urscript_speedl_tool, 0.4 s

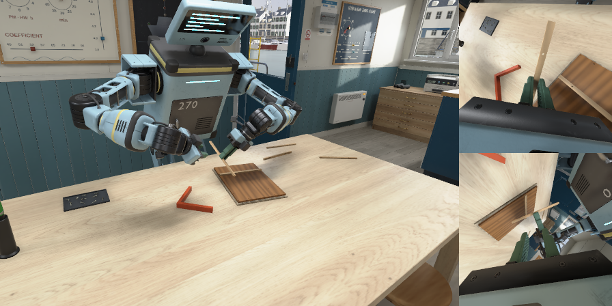R -85 360 920, 40 45 80, -51 -61 61, 28. L -9 438 1064, -67 74 -4, 52 51 68, 10. Base. Camera 1321, 1 37 93, 100 -3 0

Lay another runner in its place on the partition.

speedl(in_tool([0.000, 0.000, 0.000, 0.00, 0.00, 0.00]), a=5) # right
rq_move(190) # right
speedl(in_tool([0.028, 0.059, 0.000, -0.45, 0.15, 0.52]), a=5) # left
rq_move(255) # left
set_base([0.000, 0.000, 0.000])
